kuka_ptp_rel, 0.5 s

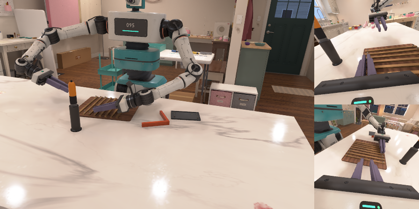R joints 70 54 -96 63 -26 83 -114, 450 -230 97, -22 87 -44, 97 24 0, 25. L joints 41 33 -68 78 -45 33 -93, 515 -25 38, 23 -93 -29, -97 -24 -1, 6. Torso joints 340. Base. Camera 1454 561 495, -89 -26 -37, -30 95 4

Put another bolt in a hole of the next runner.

L: PTP_REL {A1 -0.24, A2 -0.22, A3 0.19, A4 -0.45, A5 0.08, A6 0.23, A7 -0.43}
L: GRIP(0.0)
